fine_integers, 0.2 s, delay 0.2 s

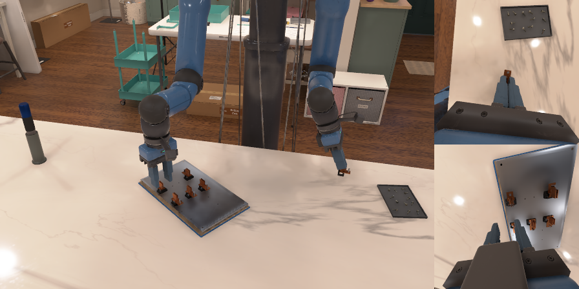R 538 -200 89, -2 1 -100, -82 58 2, 34. L 306 305 69, 7 41 -91, 99 -11 2, 5. Camera 1369 166 747, -83 -20 -52, -24 97 0
53818,-19971,8929,14385,-27816,-231,3377,30603,30499,6947,-21062,-19011,-4761,549

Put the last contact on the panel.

53844,-28666,9300,14373,-27807,-218,3377,33044,23000,8989,-18086,-24013,-4159,523
